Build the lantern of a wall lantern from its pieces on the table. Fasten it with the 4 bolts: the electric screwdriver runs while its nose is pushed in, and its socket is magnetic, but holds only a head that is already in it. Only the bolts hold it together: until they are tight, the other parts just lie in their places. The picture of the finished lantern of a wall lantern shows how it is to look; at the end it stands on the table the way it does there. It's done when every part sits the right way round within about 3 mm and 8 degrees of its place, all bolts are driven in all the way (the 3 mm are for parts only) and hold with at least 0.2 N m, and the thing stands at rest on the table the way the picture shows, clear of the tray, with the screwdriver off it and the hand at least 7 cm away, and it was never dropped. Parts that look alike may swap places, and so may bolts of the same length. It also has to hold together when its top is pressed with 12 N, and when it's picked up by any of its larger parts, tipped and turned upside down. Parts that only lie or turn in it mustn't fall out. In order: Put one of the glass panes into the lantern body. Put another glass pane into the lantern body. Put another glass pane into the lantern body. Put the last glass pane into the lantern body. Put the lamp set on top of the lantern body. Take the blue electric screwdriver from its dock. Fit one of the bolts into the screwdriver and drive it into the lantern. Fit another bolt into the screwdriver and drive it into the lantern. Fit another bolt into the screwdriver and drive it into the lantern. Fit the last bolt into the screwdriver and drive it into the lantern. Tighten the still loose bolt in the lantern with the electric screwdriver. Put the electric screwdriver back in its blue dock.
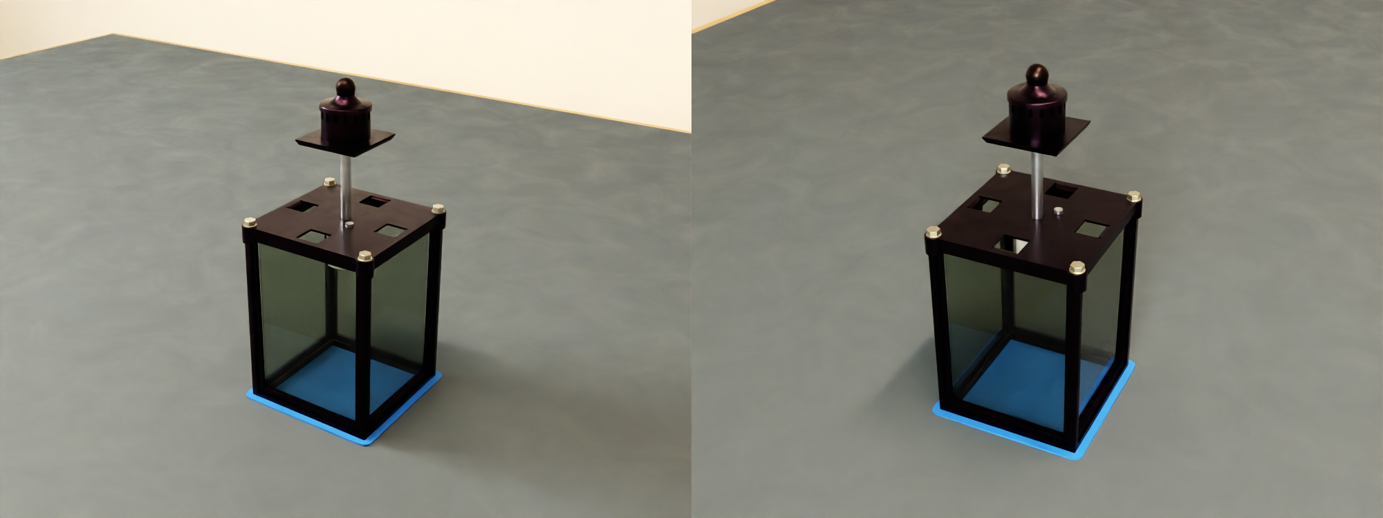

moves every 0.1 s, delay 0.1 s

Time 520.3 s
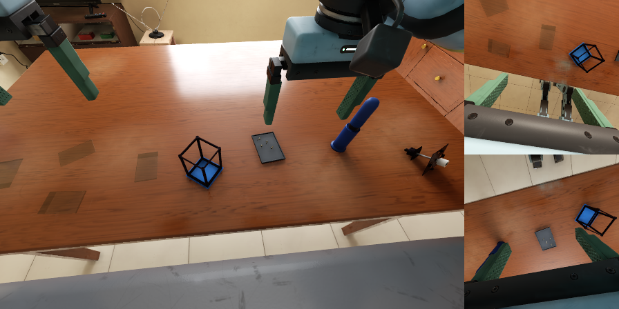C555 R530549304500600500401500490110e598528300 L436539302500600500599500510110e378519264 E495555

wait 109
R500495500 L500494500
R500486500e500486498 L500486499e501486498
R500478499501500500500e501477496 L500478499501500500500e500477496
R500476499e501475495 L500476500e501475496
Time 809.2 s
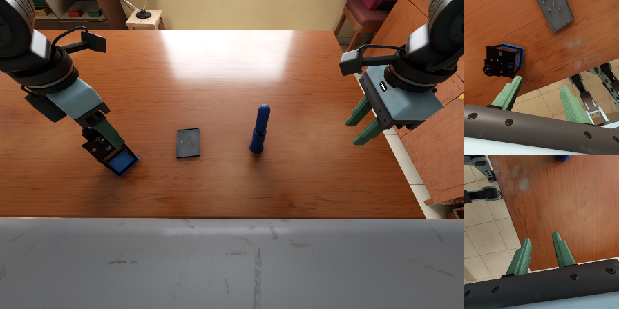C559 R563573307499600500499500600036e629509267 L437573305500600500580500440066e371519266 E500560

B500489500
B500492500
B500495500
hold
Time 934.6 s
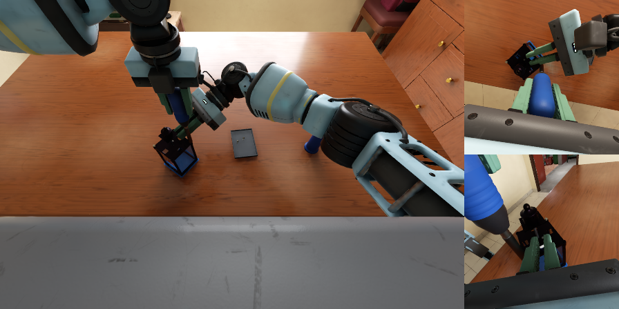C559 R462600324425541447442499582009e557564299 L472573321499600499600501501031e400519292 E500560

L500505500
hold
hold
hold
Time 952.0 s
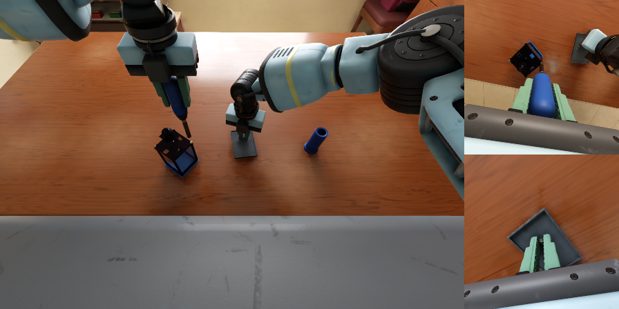C559 R510629343500600500596500471009e563533305 L472568322500600499600500501031e401517292 E500560

R500501500
R500502500
R500502500
R500500500
hold
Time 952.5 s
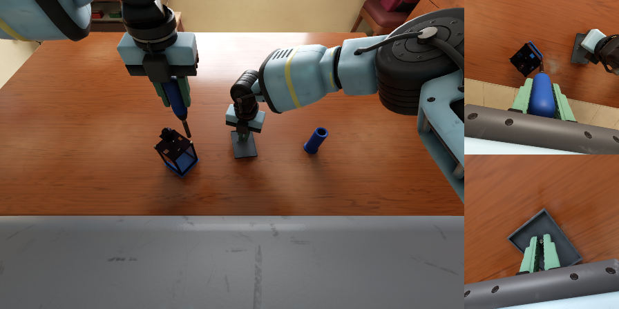C559 R510630343500600500596500471009e563534305 L472568322500600499600500501031e401517292 E500560

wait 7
R500500500500500500491
hold
R500501500e503505500
hold
hold
hold
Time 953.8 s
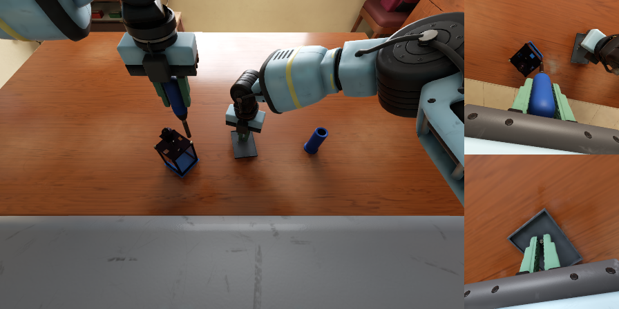C559 R510630343500600500596500471008e564535305 L472568322500600499600500501031e401517292 E500560

hold
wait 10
R503499500
R506495500
R507496501
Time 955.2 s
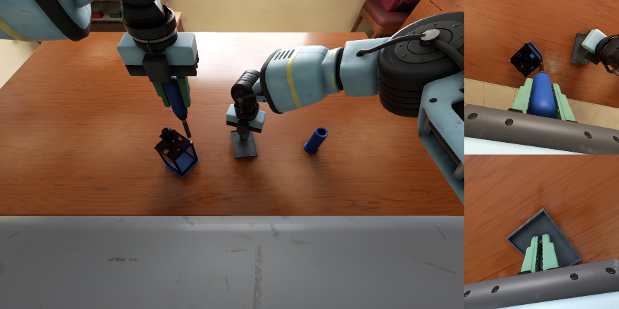C559 R511630343500600500596500471006e564535305 L472568322500600499600500501031e401517292 E500560

R505502501
R503506500500500500514
R501503500500500500503
R500498500
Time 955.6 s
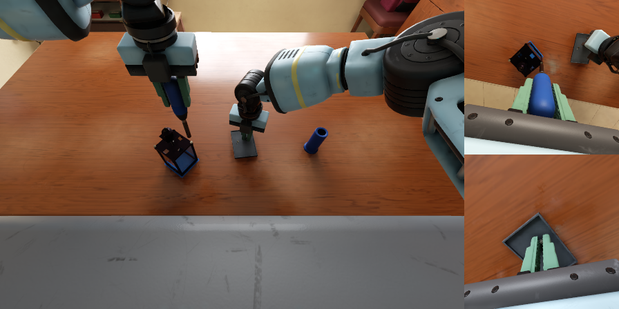C559 R513630343500600500596500471007e566535305 L472568322500600499600500501031e401517292 E500560

R500492498499500500500
R498489496497500501500
R497490491495500502500
R497494491495500502500
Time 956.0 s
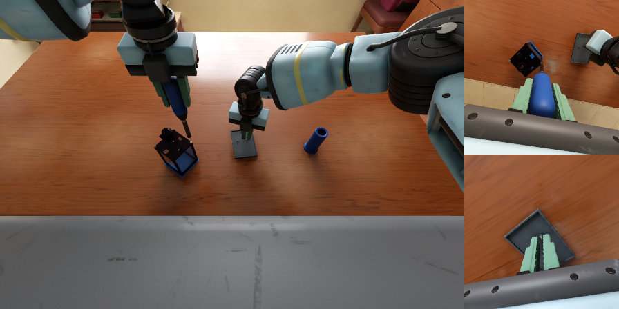C559 R512627342499600497596500471008e567533305 L472568322500600499600500501031e401517292 E500560

R498497496497500501500
R499499499499500500503
R500500500500500500503
R500500500500500500496
